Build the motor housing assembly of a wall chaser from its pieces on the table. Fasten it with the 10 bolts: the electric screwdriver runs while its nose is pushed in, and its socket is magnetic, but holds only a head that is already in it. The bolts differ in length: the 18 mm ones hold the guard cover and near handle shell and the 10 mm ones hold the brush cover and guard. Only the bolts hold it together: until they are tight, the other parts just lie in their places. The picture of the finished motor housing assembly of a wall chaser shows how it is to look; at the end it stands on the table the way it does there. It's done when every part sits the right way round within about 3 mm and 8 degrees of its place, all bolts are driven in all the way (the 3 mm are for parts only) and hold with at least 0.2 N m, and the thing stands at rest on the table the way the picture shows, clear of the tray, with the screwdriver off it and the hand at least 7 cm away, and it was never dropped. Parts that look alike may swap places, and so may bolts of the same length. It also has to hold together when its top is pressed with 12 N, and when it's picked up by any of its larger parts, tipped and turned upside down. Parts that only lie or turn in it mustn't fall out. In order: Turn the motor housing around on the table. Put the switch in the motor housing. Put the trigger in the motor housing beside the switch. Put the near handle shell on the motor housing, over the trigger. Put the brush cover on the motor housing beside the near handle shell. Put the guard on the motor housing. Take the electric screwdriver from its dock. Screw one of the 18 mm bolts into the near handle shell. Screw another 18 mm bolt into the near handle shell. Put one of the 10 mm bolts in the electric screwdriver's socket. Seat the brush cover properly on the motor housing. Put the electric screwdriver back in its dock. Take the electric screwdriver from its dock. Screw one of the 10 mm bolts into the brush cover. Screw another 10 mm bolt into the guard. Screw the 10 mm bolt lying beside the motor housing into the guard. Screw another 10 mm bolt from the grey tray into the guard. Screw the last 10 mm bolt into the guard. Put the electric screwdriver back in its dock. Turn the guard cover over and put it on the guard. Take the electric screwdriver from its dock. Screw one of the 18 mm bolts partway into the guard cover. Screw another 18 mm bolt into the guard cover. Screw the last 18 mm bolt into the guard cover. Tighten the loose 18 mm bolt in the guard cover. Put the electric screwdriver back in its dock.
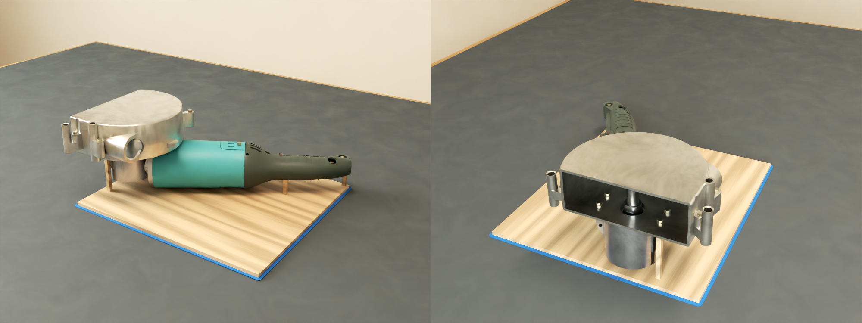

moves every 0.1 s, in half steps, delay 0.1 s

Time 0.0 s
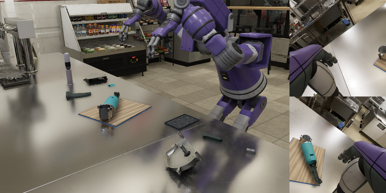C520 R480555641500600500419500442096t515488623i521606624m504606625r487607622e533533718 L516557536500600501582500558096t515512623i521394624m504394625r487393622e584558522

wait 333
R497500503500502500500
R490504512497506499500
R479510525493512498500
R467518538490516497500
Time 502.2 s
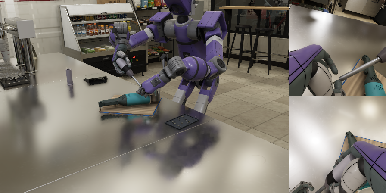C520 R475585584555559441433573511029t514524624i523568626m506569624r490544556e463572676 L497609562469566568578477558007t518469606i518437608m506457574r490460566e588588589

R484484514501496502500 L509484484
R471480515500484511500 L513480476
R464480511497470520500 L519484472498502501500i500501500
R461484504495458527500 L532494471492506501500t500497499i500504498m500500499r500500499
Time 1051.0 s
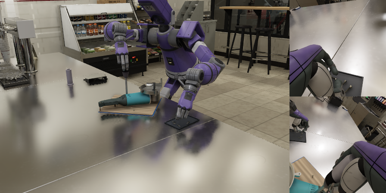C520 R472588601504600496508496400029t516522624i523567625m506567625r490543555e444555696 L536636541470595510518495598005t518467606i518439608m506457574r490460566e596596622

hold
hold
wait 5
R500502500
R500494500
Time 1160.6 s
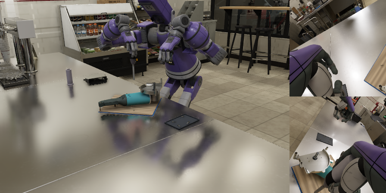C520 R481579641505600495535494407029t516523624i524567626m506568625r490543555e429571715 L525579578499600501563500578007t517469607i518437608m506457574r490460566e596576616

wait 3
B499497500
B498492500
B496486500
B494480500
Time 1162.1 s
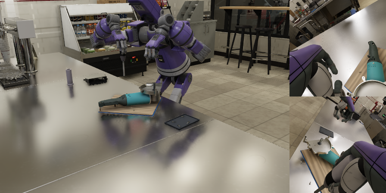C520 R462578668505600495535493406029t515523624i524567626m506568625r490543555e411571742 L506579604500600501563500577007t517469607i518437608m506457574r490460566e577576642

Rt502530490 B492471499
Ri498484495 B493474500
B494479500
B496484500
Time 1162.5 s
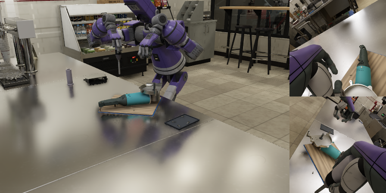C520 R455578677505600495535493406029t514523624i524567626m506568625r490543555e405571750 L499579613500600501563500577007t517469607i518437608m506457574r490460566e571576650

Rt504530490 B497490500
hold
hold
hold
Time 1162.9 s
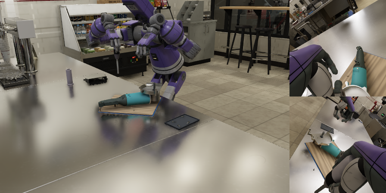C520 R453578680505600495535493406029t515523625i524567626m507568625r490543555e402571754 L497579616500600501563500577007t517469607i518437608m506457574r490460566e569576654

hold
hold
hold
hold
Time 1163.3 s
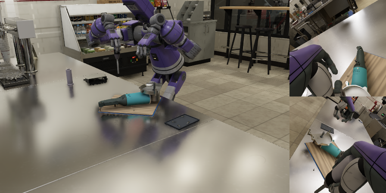C520 R453579680505600495535494406029t515523625i524567626m507568625r490543555e402571754 L497579616499600501563500577007t517469607i518437608m506457574r490460566e569576654

hold
Rt504530490
hold
hold
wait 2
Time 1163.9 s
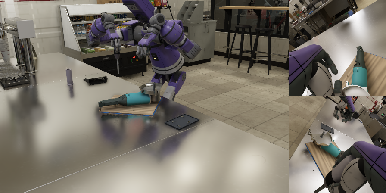C520 R453579680505600495535494406029t515523625i524567626m507567625r490543555e402571754 L497579616499600501563500577007t517469607i518437608m506457574r490460566e569576654

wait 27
L496504506501500502500t500499499i500501499
L488514519502498506500t501495498i501505498m500500499r500500499
L479528535505498509500t501491496i502509496m500500497r500500497
L472542551507498512500t501489495i502511495
L465552566508498516500t499503502i499497502m500500502r500500501
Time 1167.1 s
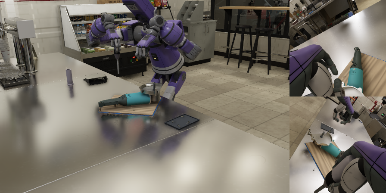C520 R453578680505600495535494406029t515523625i524567626m507567625r490543555e402571754 L494583621495600503563501578000t518462604i519443605m506457572r490460564e571580656

L459556575511496517500t499507504m500500502
L461558574511496517500i499494503m500500502
L462562571511498517500t500503501m500500501
Rm499487495 L468568563510498516500
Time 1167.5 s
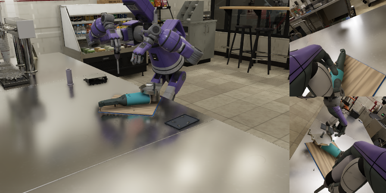C520 R453579680505600495535494406029t515523625i524567626m507567625r490543555e402571754 L486594635484598509560503580003t517466606i518439608m506457573r490460566e573586658

L469578556507498514500
L476584539506498511500
L483594523505498507500
L491598510e520532525
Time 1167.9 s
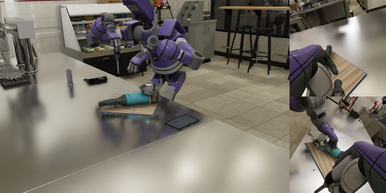C520 R453578680505600495535494406029t515523625i524567626m506567625r490543555e402571754 L479610647474595514559504581004t517467606i518439608m506457574r490460566e576596663

L497596499501500502500
L501582496
L502566499
L500546500
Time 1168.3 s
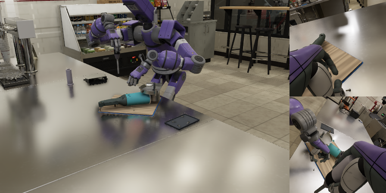C520 R453579680505600495535494406029t515523625i524567626m506567625r490543555e402571754 L477631648472595515558504581004t517467606i518439608m506457574r490460566e579602668

L500522500
hold
hold
hold
hold
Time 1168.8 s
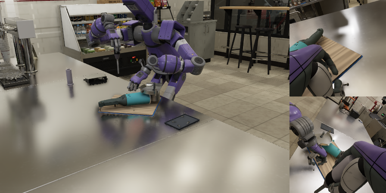C520 R453579680505600495535494406029t515523625i524567626m506567625r490543555e402571754 L478637648472595515558505581004t517467606i518439608m506457574r490460566e580604670

hold
hold
hold
hold
hold
hold
hold
hold
Rt503530490
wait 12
Rt502530490
hold
hold
Rt503530490
hold
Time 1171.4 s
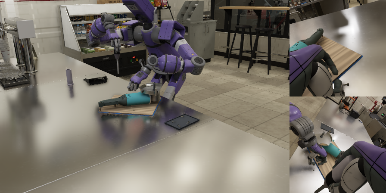C520 R453579680505600495535494406029t515523625i524567626m506567625r490543555e402571754 L478637648472595515558505581004t517467606i518439608m506457574r490460566e580604670

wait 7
L497512503
L492530507
L492536507
L497530503
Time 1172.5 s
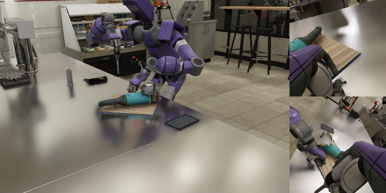C520 R453579680505600495535494406029t515523625i524567626m506567625r490543555e402571754 L476641649472595515558504581004t517467606i518439608m506457574r490460566e579606670

L501520502
L501512502
hold
L500502500
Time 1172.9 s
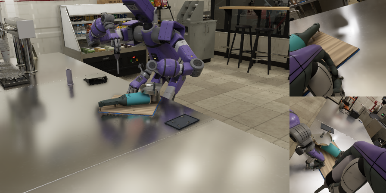C520 R453578680505600495535494406029t515523625i524567626m506567625r490543555e402571754 L476645649472595515558505581004t517467606i518439607m506457574r490460566e579608672

hold
L501502502
hold
Li499500501
hold
hold
hold
hold
hold
Li500501499
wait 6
L498502501
hold
L499502503
hold
Li500500501
hold
hold
Rt504530490
Li500501500
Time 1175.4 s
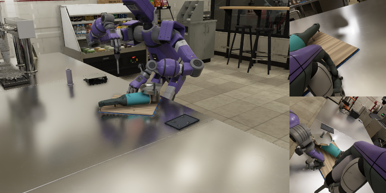C520 R453578680505600495535494406029t515523625i524567626m506567625r490543555e402571754 L476645649472595514558505581005t517467606i518439608m506457574r490460566e579608672

hold
Rt503530490 Le496516512
hold
Li500502500
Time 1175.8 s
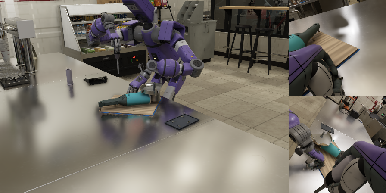C520 R453578680505600495535494406029t516523625i524567626m506567625r490543555e402571754 L476645649472595515558505581005t517467606i518439608m506457574r490460566e579610673

Lt500495500i501506500
hold
Li501506499
Li500506499
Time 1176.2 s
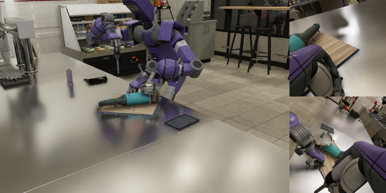C520 R453579680505600495535494406029t516523625i524567626m506567625r490543555e402571754 L476645650472595515558505581000t517463606i519444608m506457574r490460566e578610674

Rt502530490 Li500505500
Lt500499500
Lt500497500
Lt500496500
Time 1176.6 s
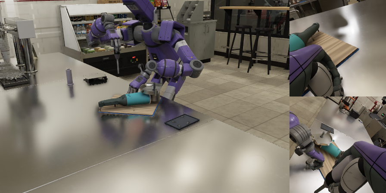C520 R453578680505600495535494406029t515523625i524567626m506567625r490543555e402571754 L476645650472595515558505581000t517462606i519448608m506457574r490460566e578610674

Lt500495500
Lt500498498i501504497
Lt501494495i502509494m500500498r500500498
Lt502490493i503513491m500500497r500500497
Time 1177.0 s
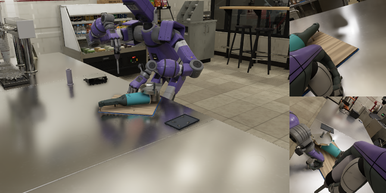C520 R453578680505600495535494406029t515523625i524567626m506567625r490543555e402571754 L476645650472595515558505581000t517461607i519448609m506457574r490460566e578610674

Lt502488492m500500497r500500497
Lm500500497r500500497
Lm500500497r500500497
Lm500500497r500500497e492528520
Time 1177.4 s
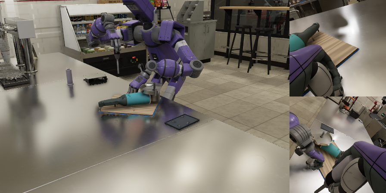C520 R453578680505600495535494406029t515523625i524567626m506567625r490543555e402571754 L476645649472595515558505581000t518461606i519449608m506457570r490460562e578610674

Lm500500497r500499497
Lm500500497r500499497
Lm500500497
Lm500500497r500499498
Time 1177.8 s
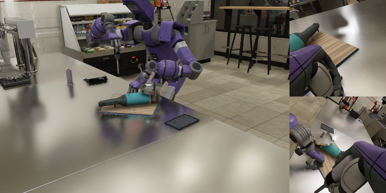C520 R453578680505600495535494406029t515523625i524567626m506567625r490543555e402571754 L476645650472595515558505581000t518461606i519449608m506457566r490459558e577614676

Lm500499498
L500500500r500499499
Lm500499499
Lm500499499
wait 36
R489498498504508494500 L500494500
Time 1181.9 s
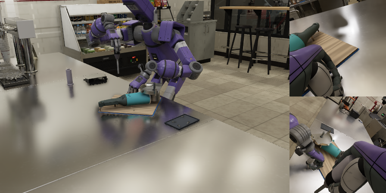C520 R453579680505600495535494406029t515523625i524567626m506567625r490543555e402571754 L476645649472595515558505581000t518461606i519449608m506455563r490457556e577614676

R474500493509518488500 L500486500
R457504486515532482500 L500474500
R443506483518542474500 L498462501
R433506480521548471500 L496448501503500501500
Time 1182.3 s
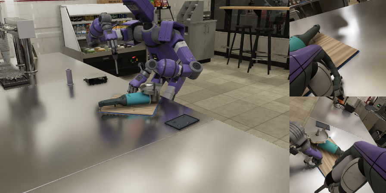C520 R448579678513599500521498402029t515523625i524567626m506567625r490543555e402571755 L476642649472595515558505581000t518461606i519449608m506455563r490457556e577613675

R430504479523550470500 L492436501505498502500
R432504476523548470500 L476442511516492509500
R430504477523548470500 L456456520530486517500
R430502477523550470500 L443468525539482520500
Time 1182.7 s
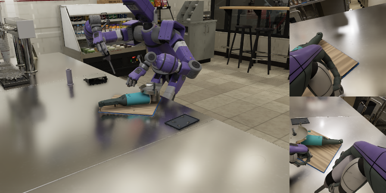C520 R433581673540591509483517403029t515523624i524567626m506567625r490543555e402571755 L472629651466592521555500584000t518461606i519449608m506455563r490457556e571613671

R430500479523552470500 L440474528542480523500
R434500482521550471500 L445476529542480523500
R436500483521548471500 L447474530542480523500
R441504483522546473500 L449476529540480522500
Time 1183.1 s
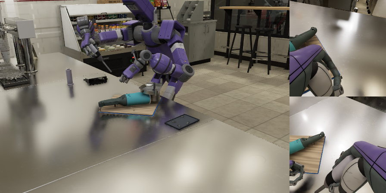C520 R418581668563578504455540420029t514523624i524567626m506568625r490543555e403569752 L459622658448574542543481588000t518461606i519449608m506455563r490457556e559619674

R449510483520544473500 L449476529537482520500
R472514489515532482500t504530490 L456480525530484519500
R501514496 L468488516522488513500
R512512498500502500500 L482494509514494508500
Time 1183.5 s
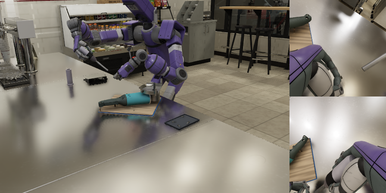C520 R410582665575566495445558440029t514523624i524567626m506568625r490543555e405568749 L448617664433555550537465586000t518461606i519449608m506455563r490457556e551624677

R508506499 L493498505506498504500
R503502501
R502500499
R502500499i497483494
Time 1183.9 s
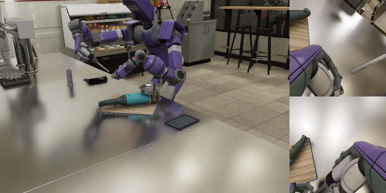C520 R412585665575566495444558440029t514523624i524567626m506568625r490543555e404569750 L446616665430549552535461585000t518461606i519449608m506455563r490457556e549625679

hold
hold
hold
hold
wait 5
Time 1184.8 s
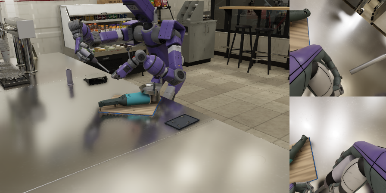C520 R412585665575566495445558440029t514523624i523567625m506568625r490543555e404570750 L446616665430549552536461585000t518461606i519449608m506455563r490457556e549625679

hold
Rt505530490
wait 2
Rt503530490
hold
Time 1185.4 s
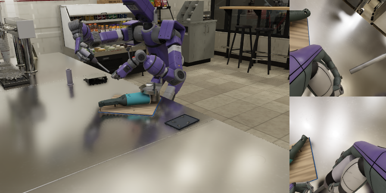C520 R412585665575566495445558440029t516523624i523567626m505568625r490543555e404570750 L446616665430549552536461585000t518461606i519449608m506455563r490457556e549625679

hold
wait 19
Rt503530490
hold
hold
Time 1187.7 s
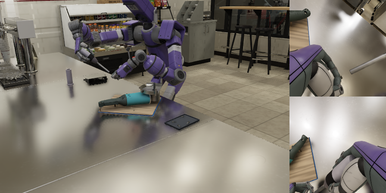C520 R412585665575566495445558440029t515523624i523567625m505568625r490543555e404570750 L446616665430549552536461585000t518461606i519449608m506455563r490457556e549625679

hold
hold
Ri498483495
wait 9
Rt502529490
hold
hold
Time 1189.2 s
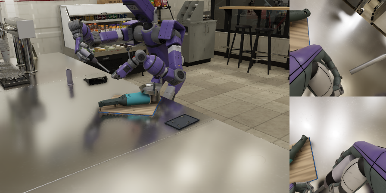C520 R412585665575566495445558440029t515523624i524567626m505568625r490543555e404570750 L446616665430549552536461585000t518461606i519449608m506455563r490457556e549625679

Rt504529490
hold
Rm501485494
Ri498483494
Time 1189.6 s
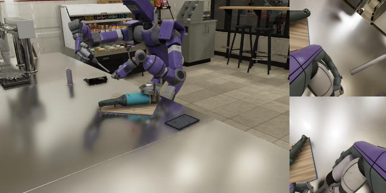C520 R412585665575566495445558440029t514524624i524567626m506568625r490543555e404570750 L446616665430549552536461585000t518461606i519449608m506455563r490457556e549625679

hold
Rm499486494
hold
Rt505529490
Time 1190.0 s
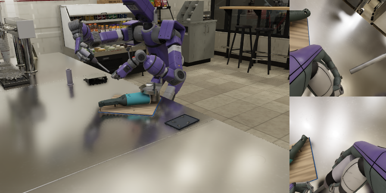C520 R412585665575566495445558440029t514524624i524567625m507568625r490543555e404570750 L446616665430549552536461585000t518461606i519449608m506455563r490457556e549625679

hold
hold
hold
hold
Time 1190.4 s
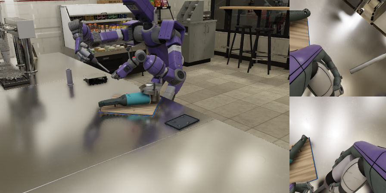C520 R412585665575566495445558440029t515524624i524567625m506568625r490543555e404570750 L446616665430549552536461585000t518461606i519449608m506455563r490457556e549625679

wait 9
Rt505529490
hold
hold
Ri497482494
